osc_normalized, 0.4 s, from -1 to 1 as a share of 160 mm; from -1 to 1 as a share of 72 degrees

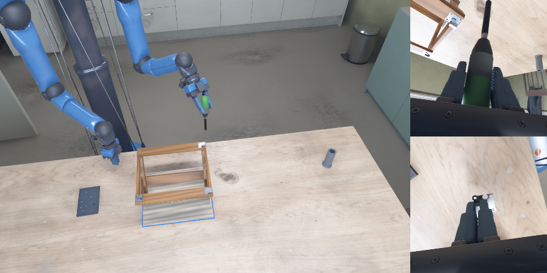R 371 -70 837, 0 0 -100, -79 61 0, 7. L 506 361 1102, 64 11 -76, -19 98 -1, 38. Base. Camera 1428 -93 2051, -60 29 -74, 46 89 -3

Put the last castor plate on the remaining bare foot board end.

[0.227, 0.183, 0.475, -0.010, 0.023, 0.088, 1.00, 0.000, 0.000, 0.000, 0.000, 0.000, 0.000, 0.39, 0.000, 0.000, 0.000]
